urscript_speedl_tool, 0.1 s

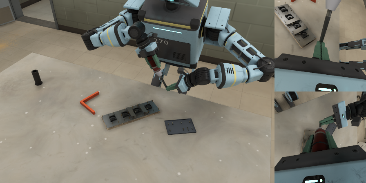R 91 674 1024, 46 86 -21, 71 -50 -50, 36. L 170 799 990, -71 62 32, 41 0 91, 2. Base. Camera 921, 0 64 77, 100 0 0

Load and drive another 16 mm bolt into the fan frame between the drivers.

speedl(in_tool([0.000, 0.000, 0.000, 0.00, 0.00, 0.00]), a=5) # right
rq_move(193) # right
speedl(in_tool([-0.024, 0.000, 0.003, 0.00, 0.00, 0.00]), a=5) # left
rq_move(255) # left
set_base([0.000, 0.000, 0.00])
